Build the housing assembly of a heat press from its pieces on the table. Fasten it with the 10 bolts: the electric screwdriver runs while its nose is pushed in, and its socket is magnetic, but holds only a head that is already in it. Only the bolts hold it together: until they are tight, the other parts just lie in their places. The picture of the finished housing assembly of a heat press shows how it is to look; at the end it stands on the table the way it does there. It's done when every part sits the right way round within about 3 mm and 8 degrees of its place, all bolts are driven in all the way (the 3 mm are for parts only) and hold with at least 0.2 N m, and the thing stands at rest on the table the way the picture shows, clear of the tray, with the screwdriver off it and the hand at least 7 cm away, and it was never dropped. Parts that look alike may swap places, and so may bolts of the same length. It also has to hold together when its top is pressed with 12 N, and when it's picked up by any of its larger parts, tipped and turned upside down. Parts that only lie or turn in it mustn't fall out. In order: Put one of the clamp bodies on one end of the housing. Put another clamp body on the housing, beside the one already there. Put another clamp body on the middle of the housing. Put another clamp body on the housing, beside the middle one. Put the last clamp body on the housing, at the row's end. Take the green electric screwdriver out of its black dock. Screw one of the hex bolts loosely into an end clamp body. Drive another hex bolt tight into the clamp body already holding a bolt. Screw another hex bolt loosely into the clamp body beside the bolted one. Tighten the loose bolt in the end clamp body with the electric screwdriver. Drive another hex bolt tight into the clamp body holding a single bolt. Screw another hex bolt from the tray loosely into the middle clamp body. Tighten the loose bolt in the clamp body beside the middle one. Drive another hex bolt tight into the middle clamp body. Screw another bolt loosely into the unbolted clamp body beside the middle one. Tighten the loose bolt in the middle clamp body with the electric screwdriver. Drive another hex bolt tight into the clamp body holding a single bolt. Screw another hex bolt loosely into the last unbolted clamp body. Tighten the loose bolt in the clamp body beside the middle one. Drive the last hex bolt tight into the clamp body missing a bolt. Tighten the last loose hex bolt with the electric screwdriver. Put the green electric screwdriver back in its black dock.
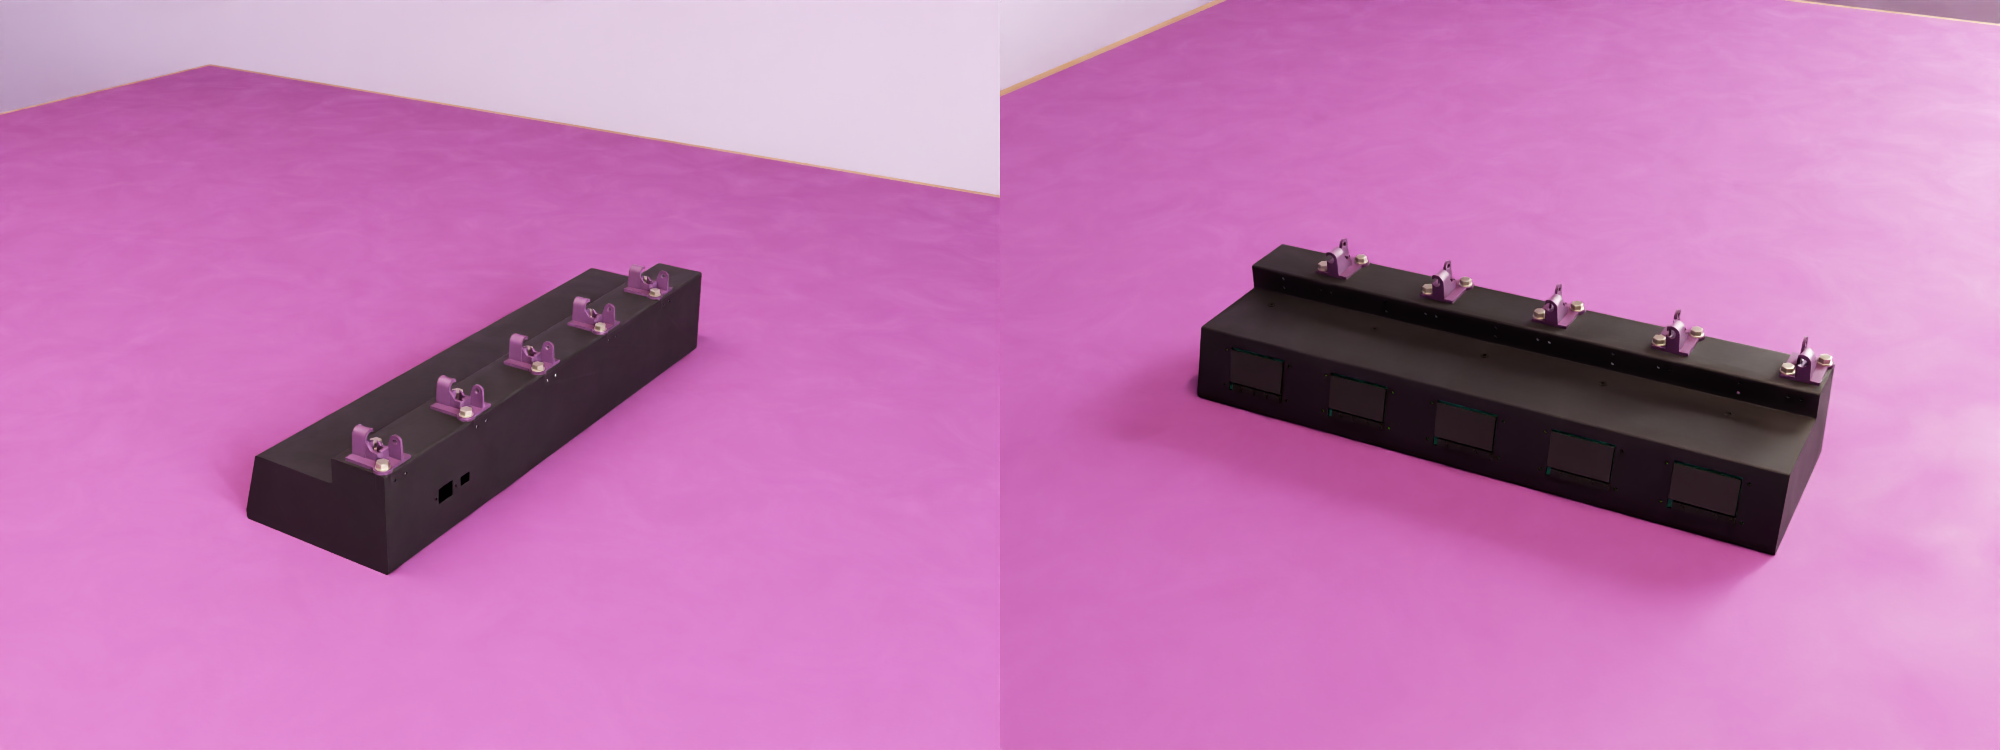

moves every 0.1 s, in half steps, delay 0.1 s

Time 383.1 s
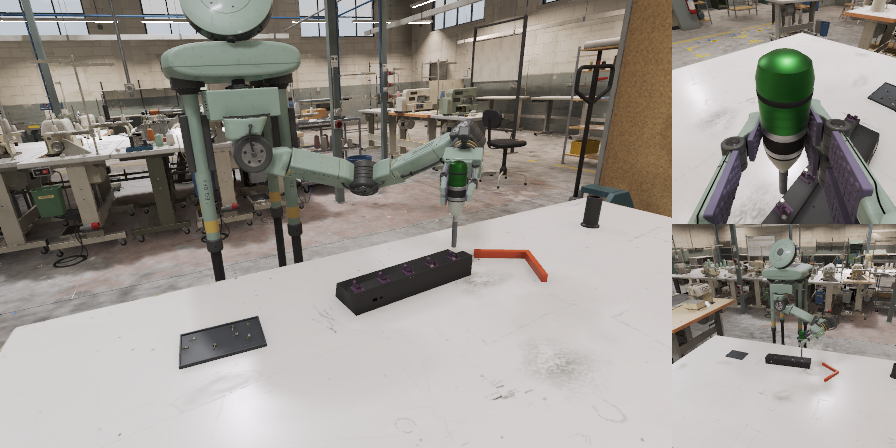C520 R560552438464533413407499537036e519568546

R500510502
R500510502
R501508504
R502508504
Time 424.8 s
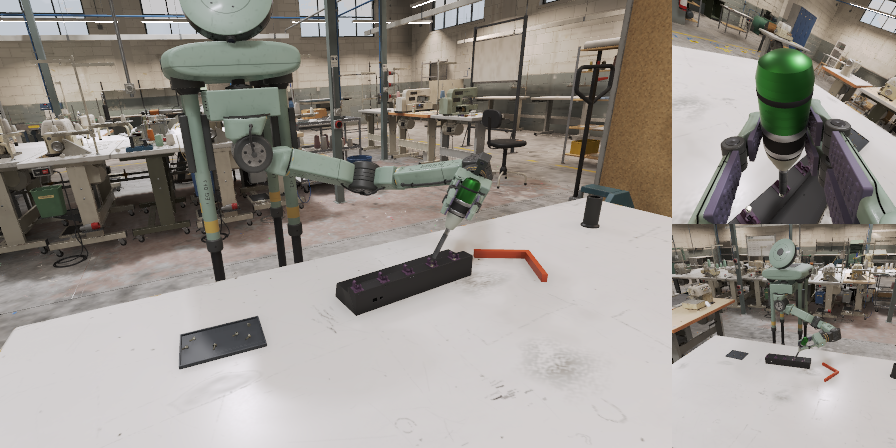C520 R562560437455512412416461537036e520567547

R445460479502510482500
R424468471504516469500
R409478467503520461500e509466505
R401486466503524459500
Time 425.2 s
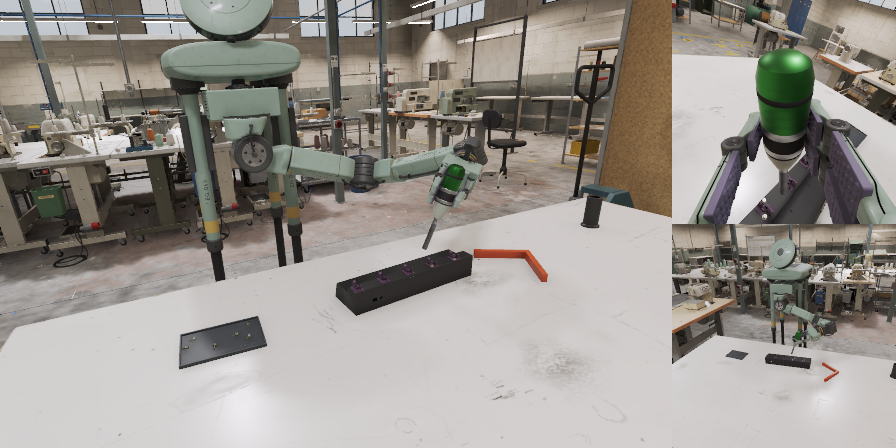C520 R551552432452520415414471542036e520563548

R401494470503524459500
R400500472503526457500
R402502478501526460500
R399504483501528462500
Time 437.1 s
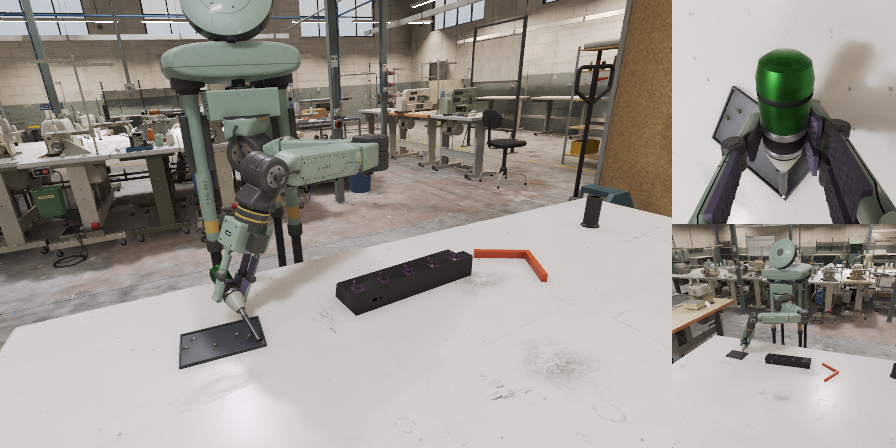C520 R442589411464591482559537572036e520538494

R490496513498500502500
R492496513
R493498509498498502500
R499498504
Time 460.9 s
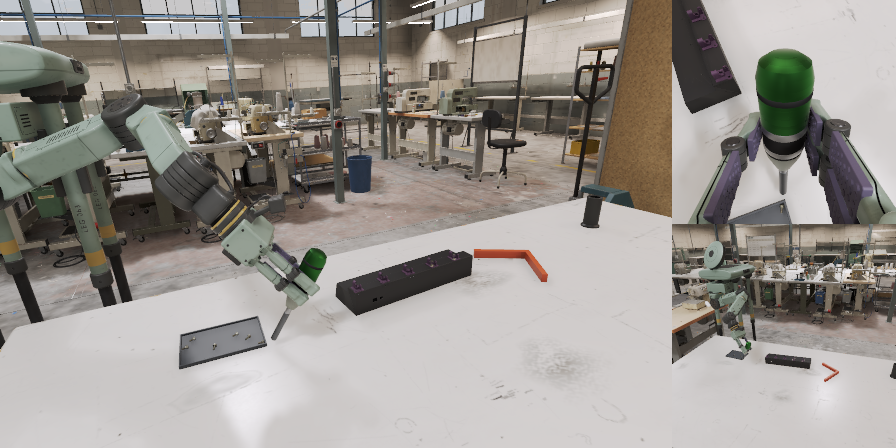C520 R482575389565576501503499400036e390510460

R492506501
R496504499
R496498499
R492496501
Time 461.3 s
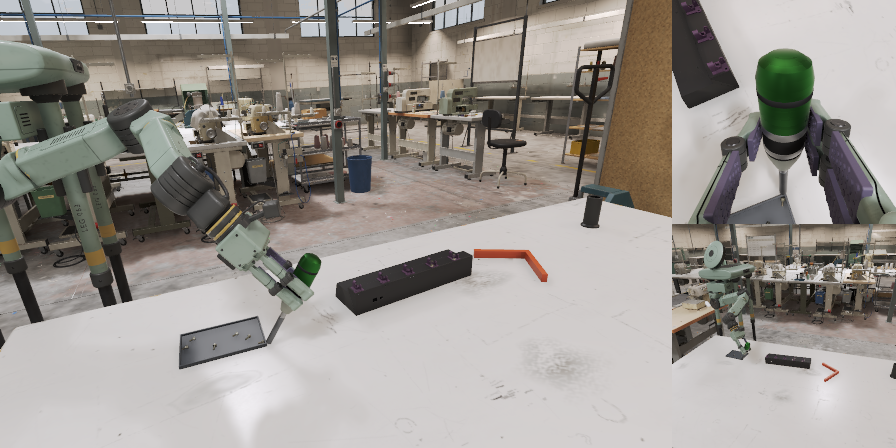C520 R480576389565576500501499400036e390512462

R490494501
R490494501
R490496501
R490498501
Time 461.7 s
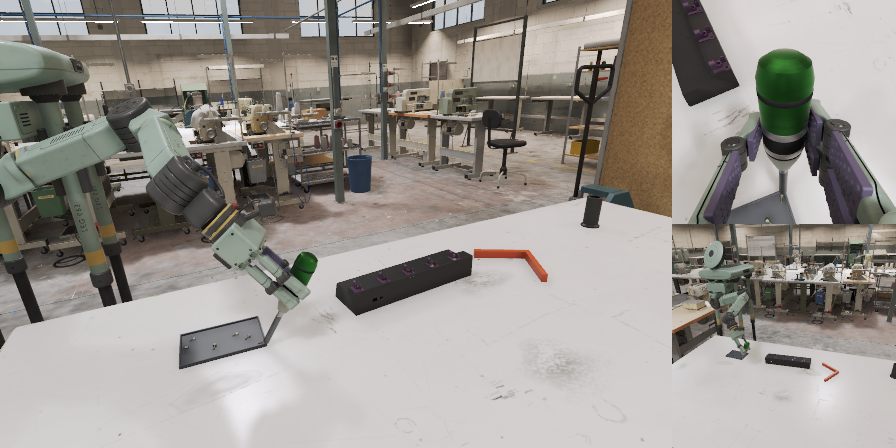C520 R478575389566575500501498400036e390511463

R492502499
R492504499
R492504501
hold
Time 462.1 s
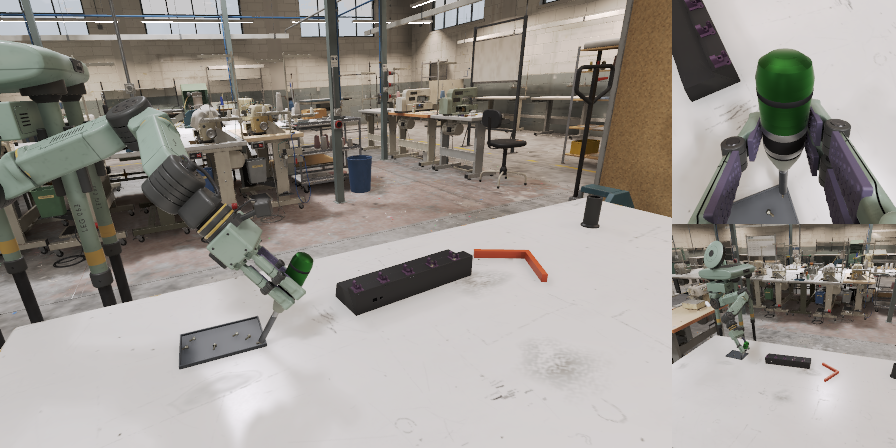C520 R476576389565576500501499400036e389510464

R500500500
R502498500
R502494500
R502488500
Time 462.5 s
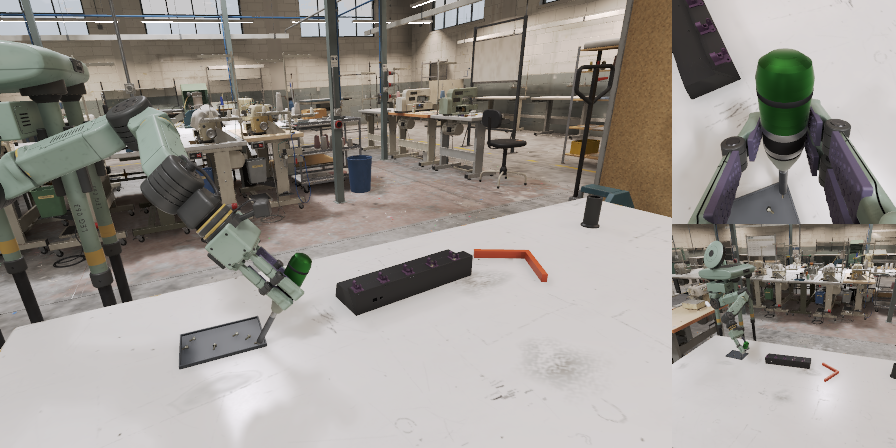C520 R476576389565576500501499400036e389510464

R500486502500492500500
R501488508500478502500
R501492510500468502500
R500496512500464500500
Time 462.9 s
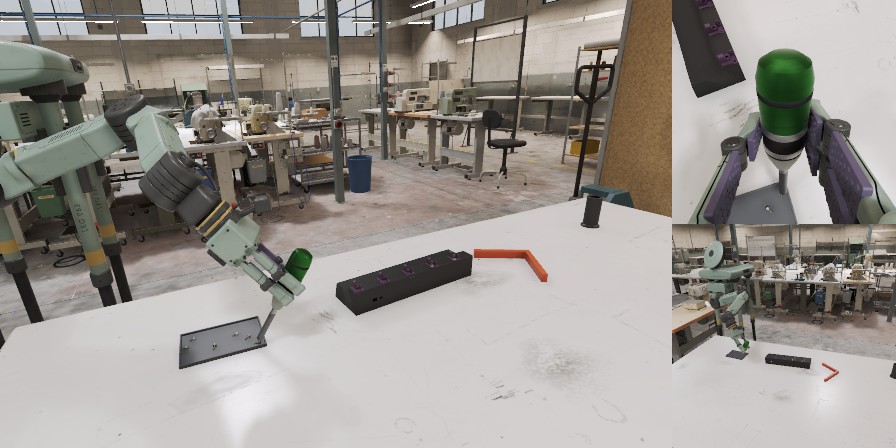C520 R476574390564576505509499400036e389510462

R495496511500462498500
R491496509502464498500
R491498507502472498500
R495498505502486498500
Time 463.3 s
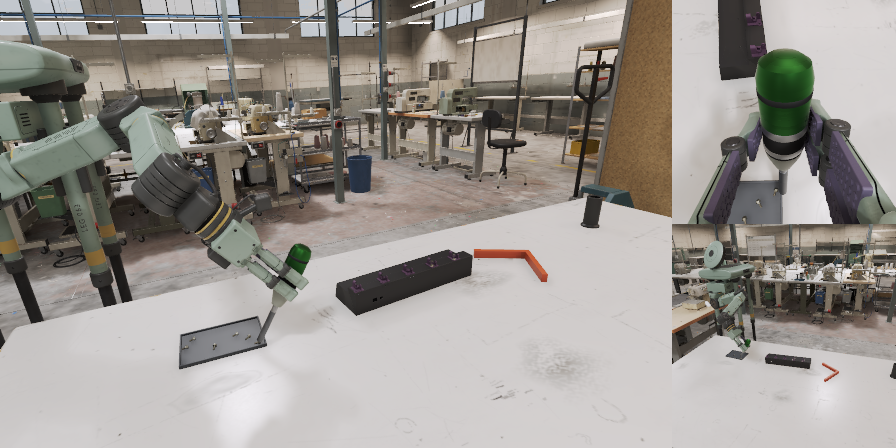C520 R476574392561576522536499407036e391510453

hold
hold
hold
hold
hold
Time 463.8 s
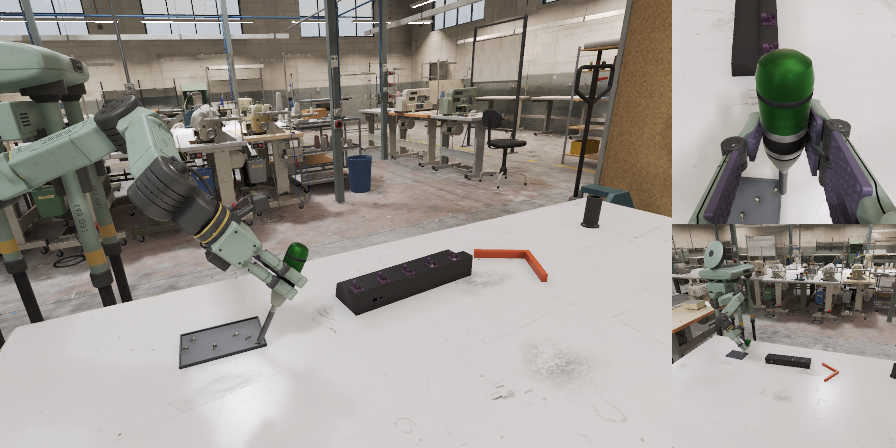C520 R475574393560575527541499409036e391510451

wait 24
R496502501500496500500
R492508503498490500500
R492508503500490500500
R497504504
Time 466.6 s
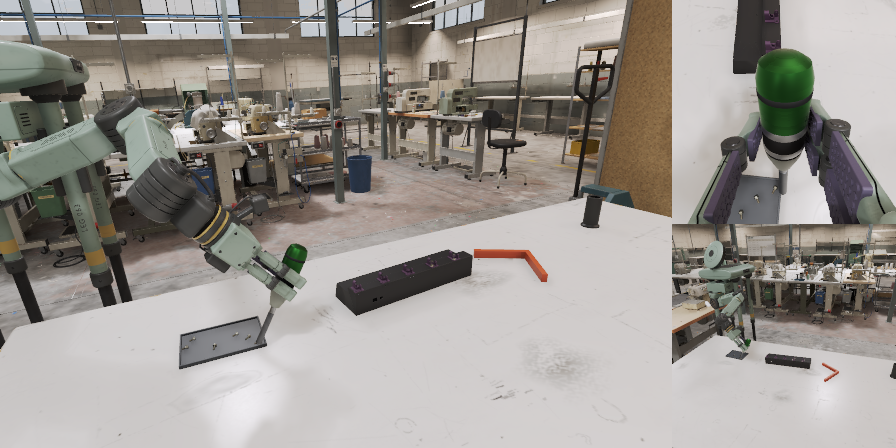C520 R474575393559576528544499410036e391510451

R501500506
R504500514
R504502518
R502502516500500500500
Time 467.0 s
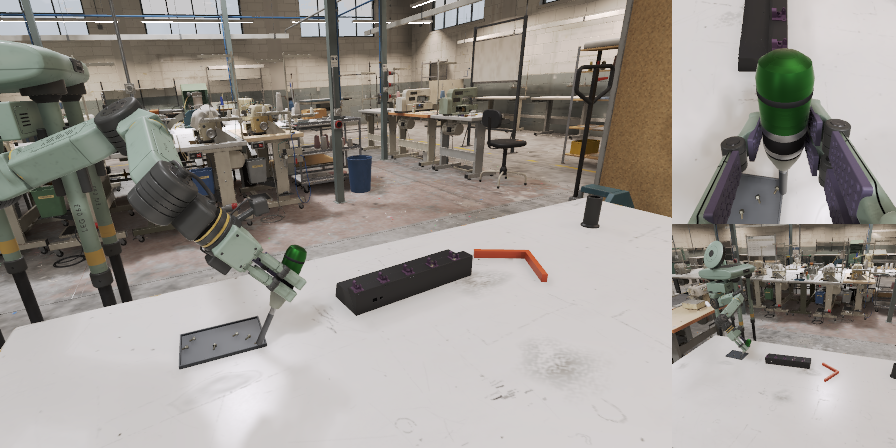C520 R474575394558576530547499411036e391511451

R499500510
hold
hold
R500494500
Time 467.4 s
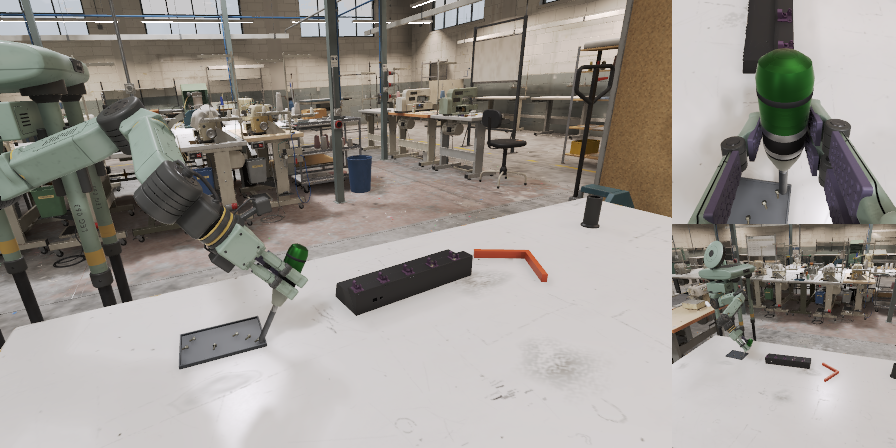C520 R474576397558576530546499411036e391511453

R500492498
R500488498
R500482502500494500500
R499474508498486502500
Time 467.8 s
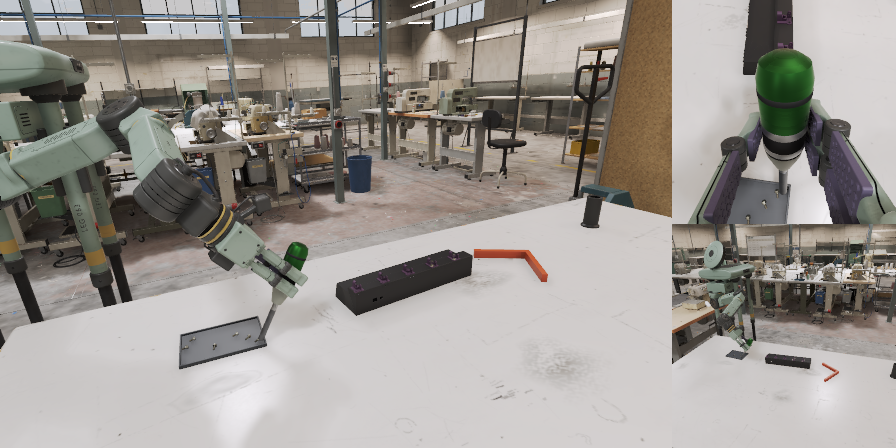C520 R475575397558576530547499411036e391510453

R498472514497476504500
R497478521497464504500
R493488523498456502500
R489496522500454500500
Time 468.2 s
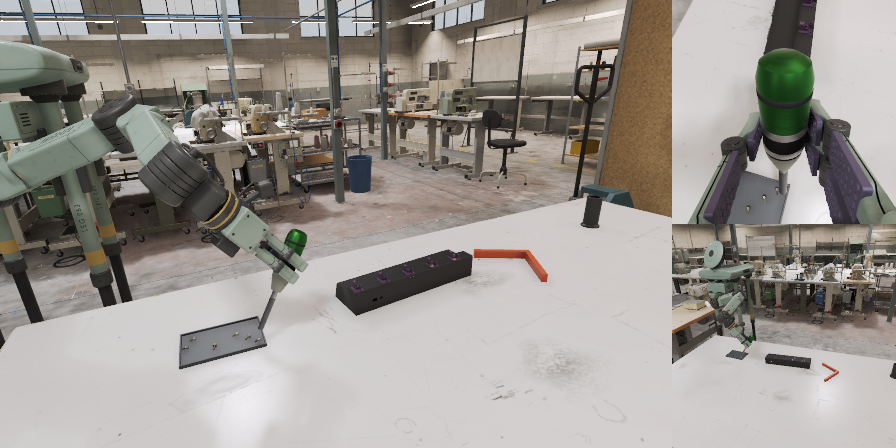C520 R474570400550578538562499422036e391510449

R484502518504452498500
R481508512506454497500
R483514506506462497500
R488520504504478498500
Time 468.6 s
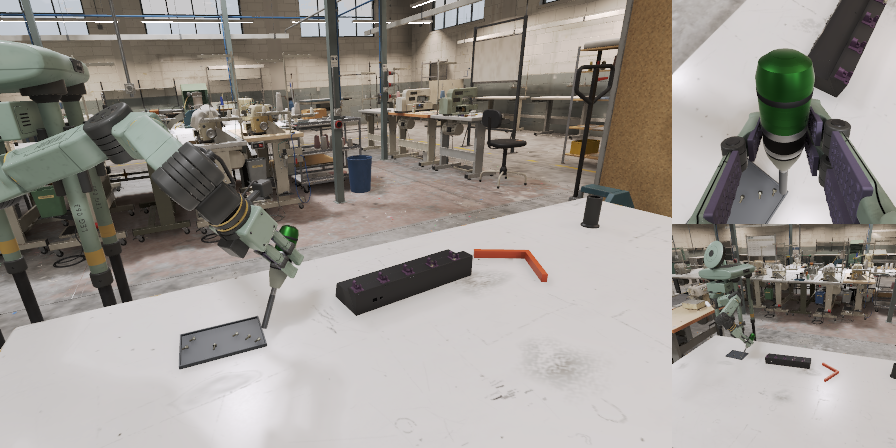C520 R471570404534577554586499448036e392514438

R492518501502490498500
hold
hold
R500498500
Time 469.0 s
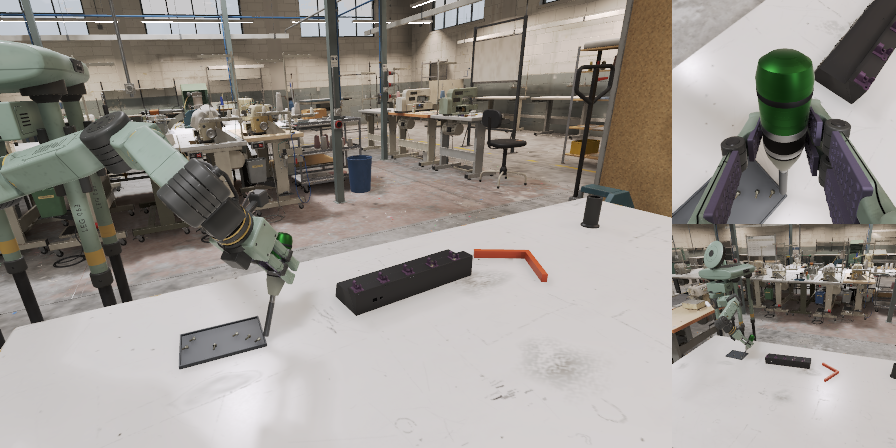C520 R469574404528576559591499458036e392517435

hold
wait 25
R498498500500496500500
R488500504498480500500
R477500507498462500500
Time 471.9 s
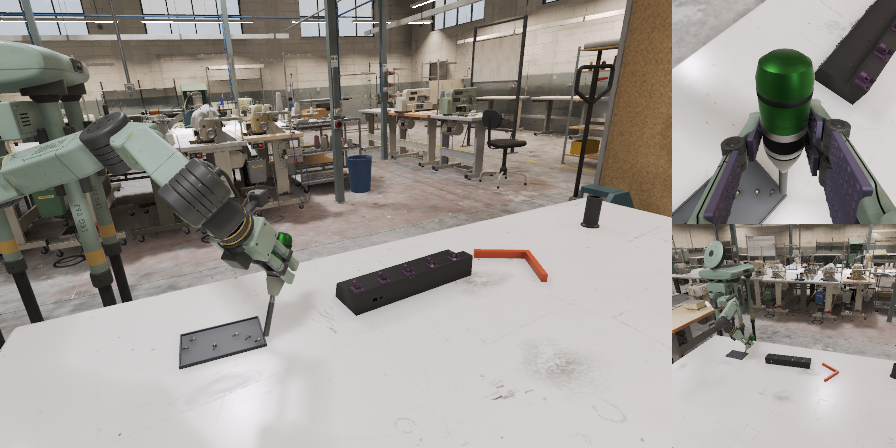C520 R469574404526576560592499461036e392517435

R472500504498454502500
R469500498500454502500
R473504495504464499500
R481506496504480499500
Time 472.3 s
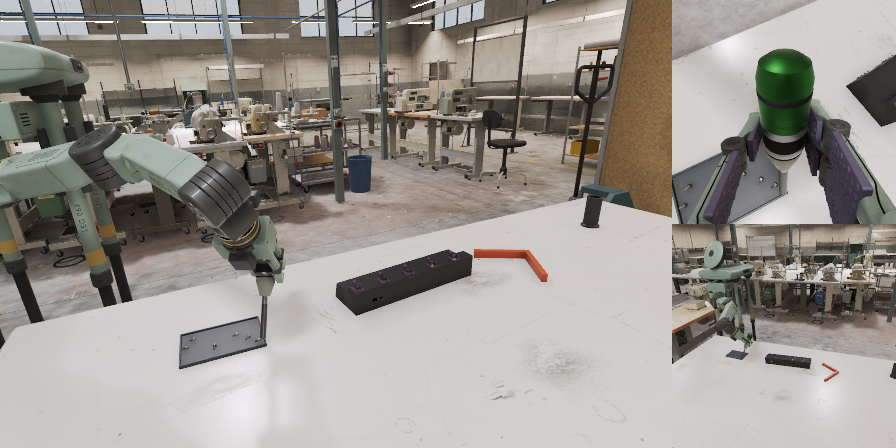C520 R463575405505577564600499493036e391523425

R492504499502492500500
R496500502
R495500509
R494498515
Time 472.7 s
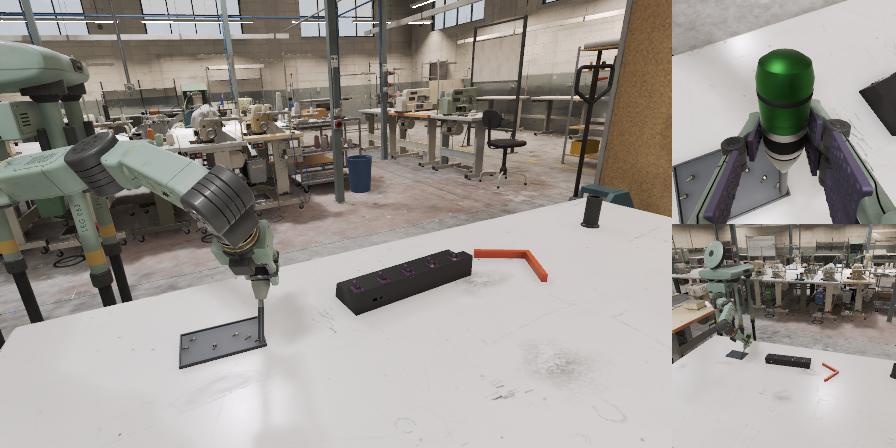C520 R461576405501576565600499499036e391525422

R492498515
R489500511
R487500508e501482520
R485496506
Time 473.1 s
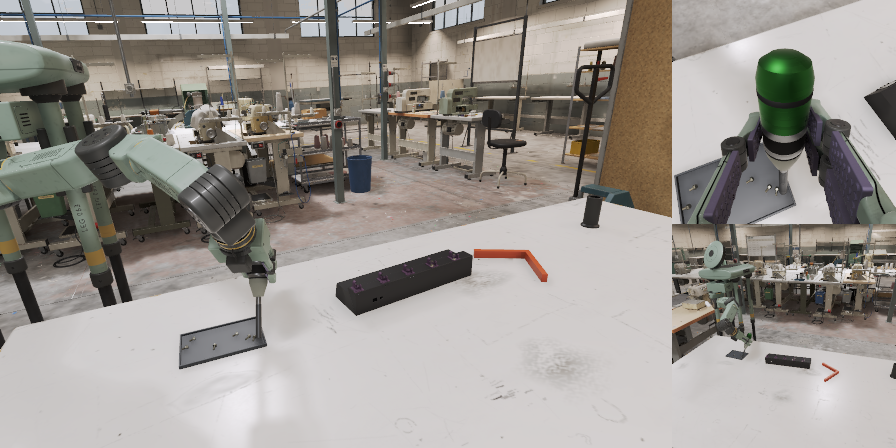C520 R459576408501576565600499499036e392523429

hold
hold
R500498500
R502494500
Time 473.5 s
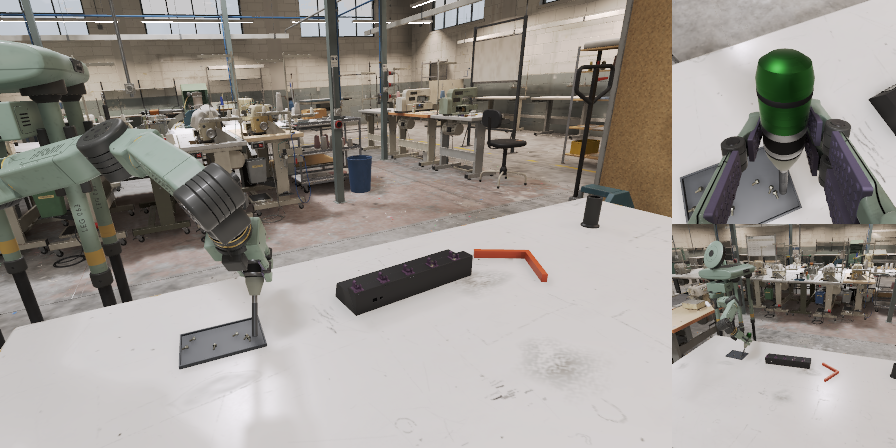C520 R457576408501576565600499499036e392520431

R502490502
R500488502
R497484508492498499500
R492480519483494496500
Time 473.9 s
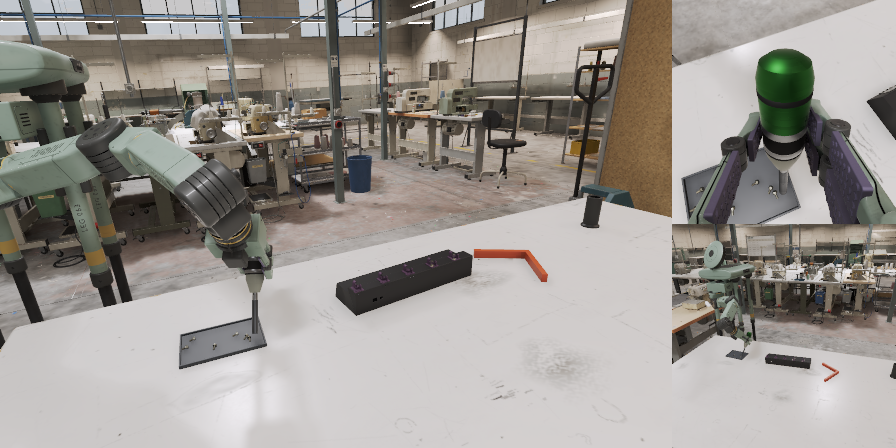C520 R457574409501576565600499499036e392520431

R486488536473490495500
R480504545463488497500
R478518549457488497500
R478528545457486497500
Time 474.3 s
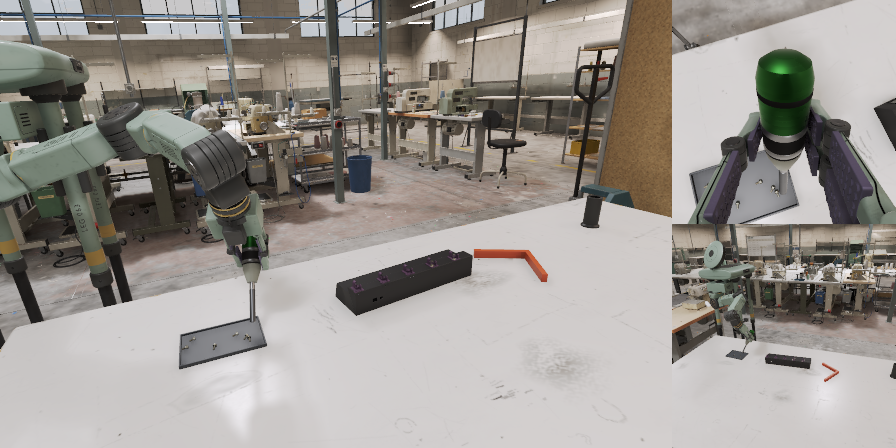C520 R454574417500589546600496507036e392513450

R479540541458486499500e479508618
R482548535460486501500
R487546526468488500500
R493536511482494500500
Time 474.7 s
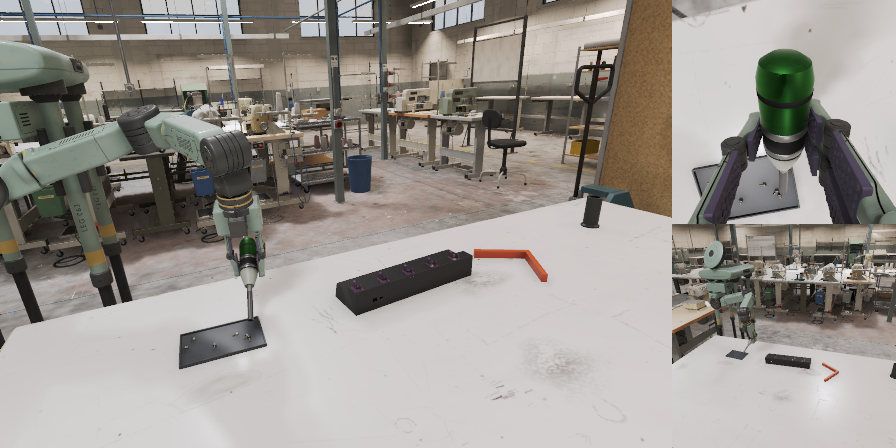C520 R450583425498599517598498518036e387515476

R496520502
R498508500498500500500
hold
hold
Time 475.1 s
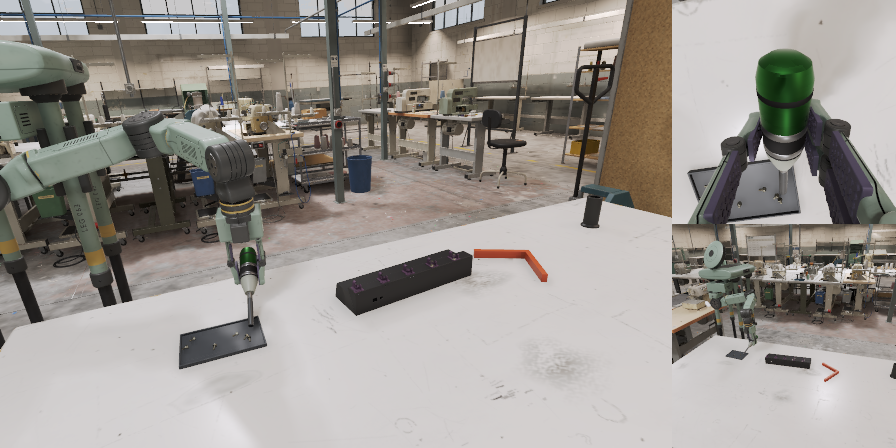C520 R449587426498599512598500519036e386518482

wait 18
R500496500
R493492493
R486486482500502500500
R483492478
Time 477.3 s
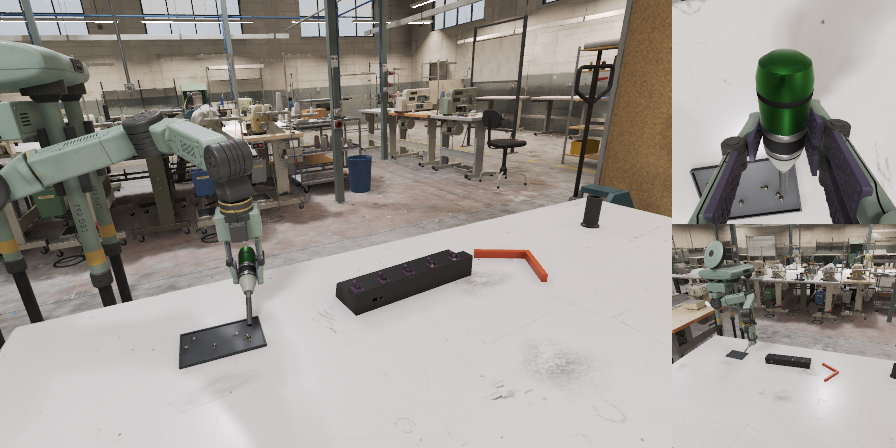C520 R448586425498599512598500519036e386518482

R485504480500502500500
R491506489
R497502494
hold
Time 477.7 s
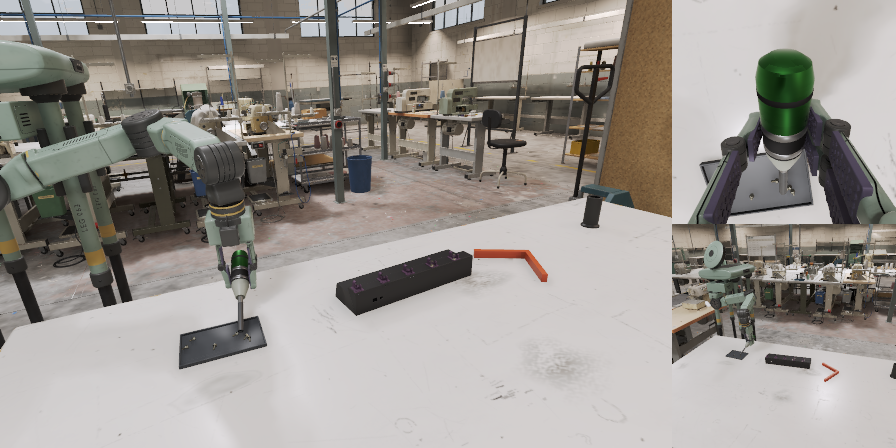C520 R446587422498599512598499518036e386517481

R500498500
hold
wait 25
R498496498500502500500
R485492492500506500500
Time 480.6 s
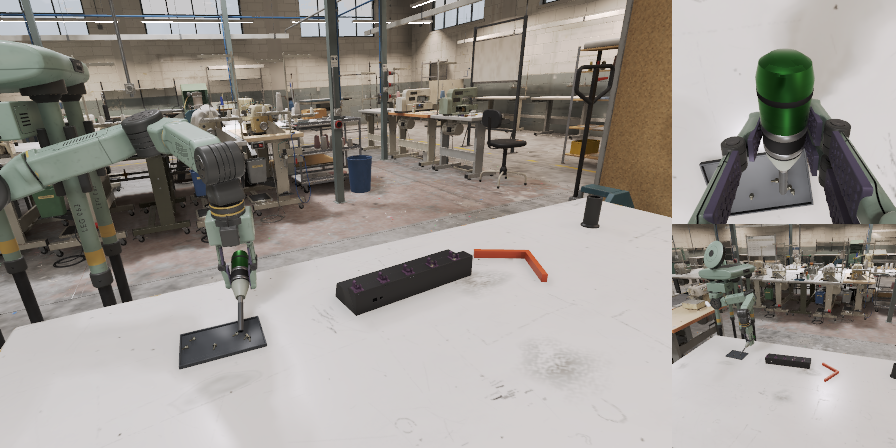C520 R446587421498599512598500518036e386517481

R472488485500516502500
R476490489499542504500
R489494495499568506500
R494496497499582508500
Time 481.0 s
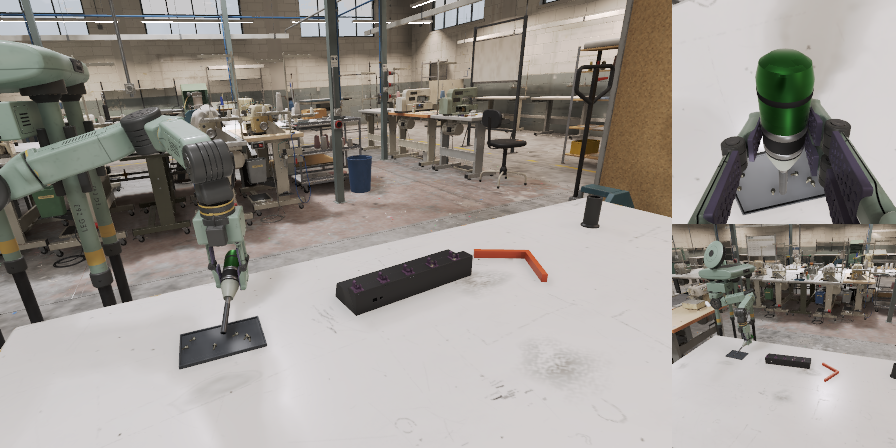C520 R442585419499599512600501501036e385516482

R493496495499584506500
R493496495499584506500
R494496497499582506500
R492496497499584506500
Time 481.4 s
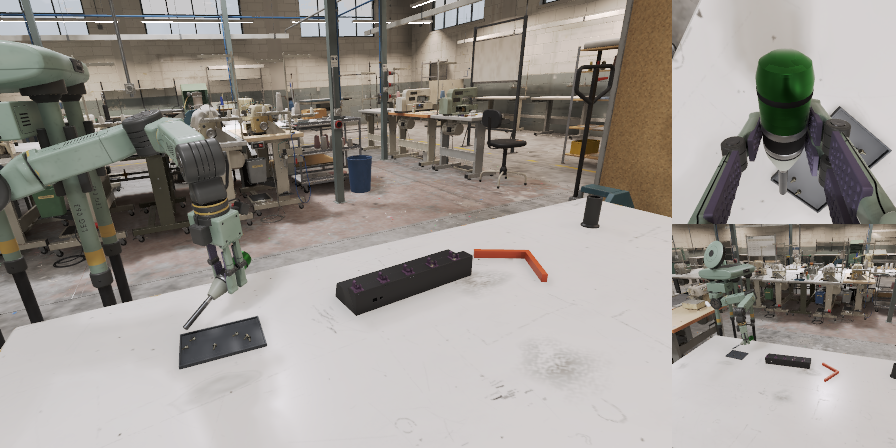C520 R440585418501599511581505442036e385518484

R489496495501584506500
R489494495501584504500
R491496495502584504500
R491496495503584506500
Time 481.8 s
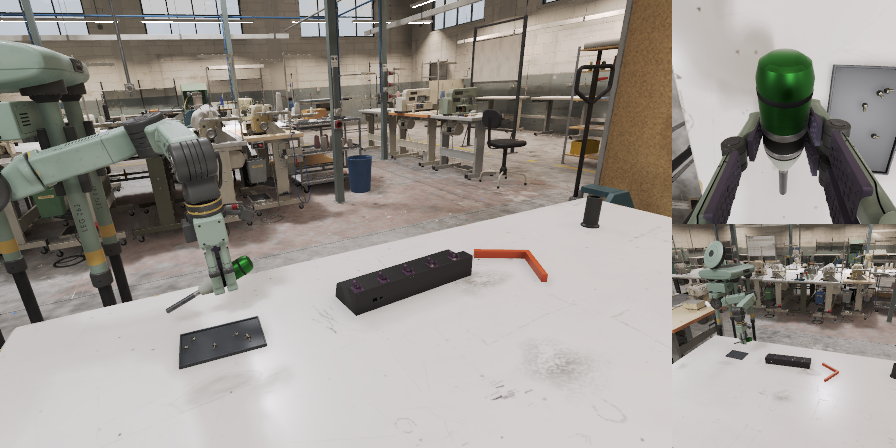C520 R438585417504599510530508405036e384519486

R489496493503584506500
R489494493502584504500
R487494494502584504500e497510510
R487496494504584503500
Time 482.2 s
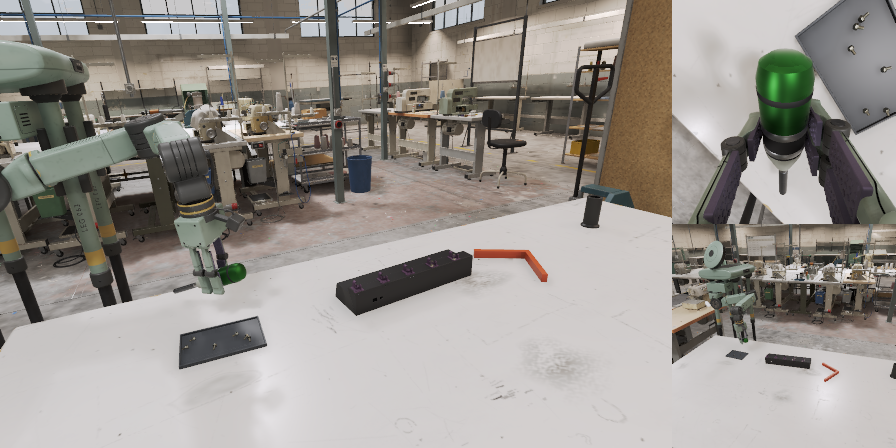C520 R436584416506599509466510406036e384519487

R487496494504582501500
R485496492506582501500
R483496492506584501500
R483494490506582501500
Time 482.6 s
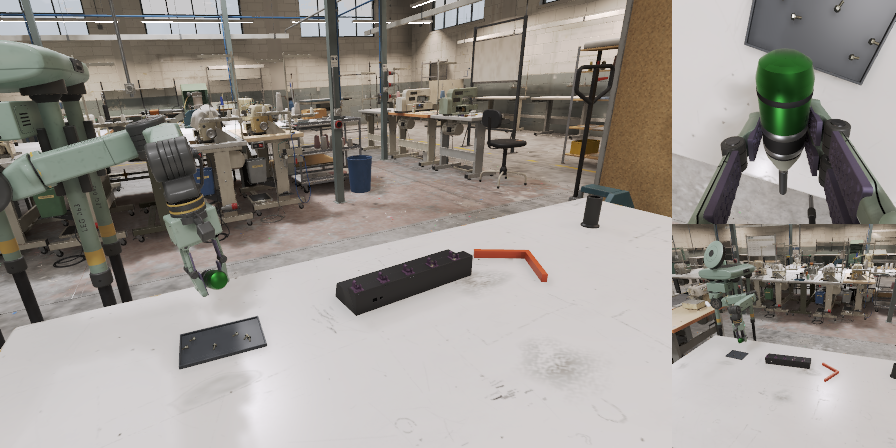C520 R433584415510599507417512446036e383521489

R481494490508584499500
R480494488510584499500
R478494489510584499500
R476492487510584499500
